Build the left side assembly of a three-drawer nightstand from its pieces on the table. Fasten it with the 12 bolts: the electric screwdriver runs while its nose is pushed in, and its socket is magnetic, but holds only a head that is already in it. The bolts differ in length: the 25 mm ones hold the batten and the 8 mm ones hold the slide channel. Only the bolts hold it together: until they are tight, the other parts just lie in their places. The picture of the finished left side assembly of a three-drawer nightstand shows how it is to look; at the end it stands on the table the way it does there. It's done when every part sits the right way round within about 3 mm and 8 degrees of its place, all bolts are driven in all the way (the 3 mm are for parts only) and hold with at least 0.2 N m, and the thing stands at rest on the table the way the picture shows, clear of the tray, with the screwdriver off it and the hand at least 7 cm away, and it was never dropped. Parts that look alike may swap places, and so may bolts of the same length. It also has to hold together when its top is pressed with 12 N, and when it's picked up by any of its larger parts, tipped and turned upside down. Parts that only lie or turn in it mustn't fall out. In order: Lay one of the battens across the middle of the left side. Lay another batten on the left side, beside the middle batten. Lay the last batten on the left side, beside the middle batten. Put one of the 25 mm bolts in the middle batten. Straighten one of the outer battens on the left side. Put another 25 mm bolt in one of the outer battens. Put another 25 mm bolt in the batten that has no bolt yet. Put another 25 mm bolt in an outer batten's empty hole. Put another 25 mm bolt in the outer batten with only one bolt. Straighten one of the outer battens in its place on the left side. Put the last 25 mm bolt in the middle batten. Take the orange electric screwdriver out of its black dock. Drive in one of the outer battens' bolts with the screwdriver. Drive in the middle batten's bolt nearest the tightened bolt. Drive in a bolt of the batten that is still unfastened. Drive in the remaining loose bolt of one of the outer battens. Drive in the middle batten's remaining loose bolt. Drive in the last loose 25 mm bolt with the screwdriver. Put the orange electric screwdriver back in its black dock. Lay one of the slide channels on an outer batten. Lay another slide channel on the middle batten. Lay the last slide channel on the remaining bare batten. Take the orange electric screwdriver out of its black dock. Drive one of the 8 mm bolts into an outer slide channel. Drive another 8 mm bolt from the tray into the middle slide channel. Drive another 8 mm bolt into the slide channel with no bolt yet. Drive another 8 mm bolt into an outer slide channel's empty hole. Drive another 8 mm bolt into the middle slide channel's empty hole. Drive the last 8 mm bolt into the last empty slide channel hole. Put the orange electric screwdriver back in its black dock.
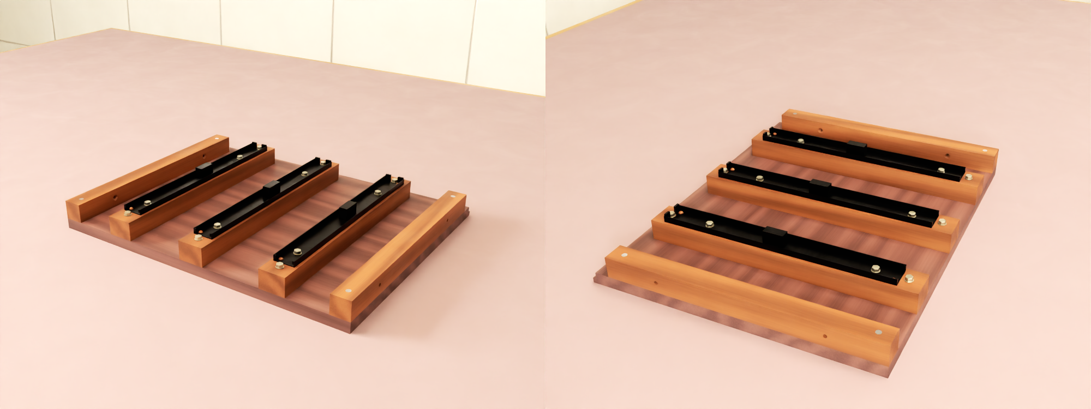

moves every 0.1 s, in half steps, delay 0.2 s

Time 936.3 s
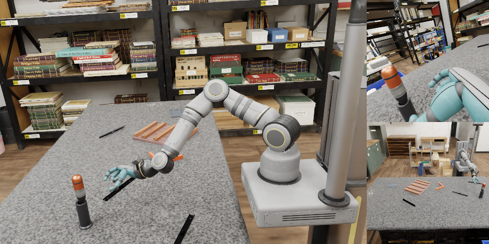C522 R422649486424549458450497587037t513505598i513571595m505537563e521579517

R623534449511546473500t500506499i500499499
R623530449509546473500t500503499i501494499m500500499
R621526450507546471500t500506498i502490497m500500497e476512450
R621526450505546471500t501511496i503485494
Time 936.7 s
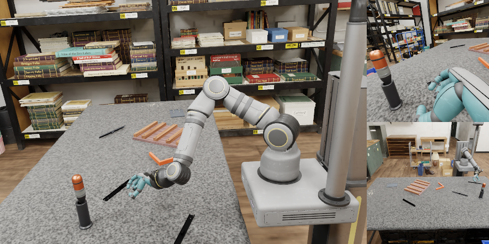C522 R441655479423561480472497596020t514516591i514561591m505537563e518575509

R621526450503546471500t501512497i502490496m500500497
R619530450503546471500t500497501i498508503m500500502
R617532450501546472500
R615534450499546472500e477532442
